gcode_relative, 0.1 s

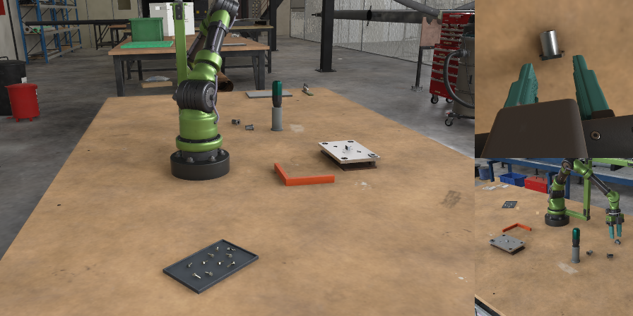R 8 448 801, 9 19 -98, 92 -39 1, 40. Camera -70 -1216 1199, 14 94 -32, 99 -15 -2

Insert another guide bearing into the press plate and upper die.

G91 G1 X0.1 Y0.6 Z-1.0
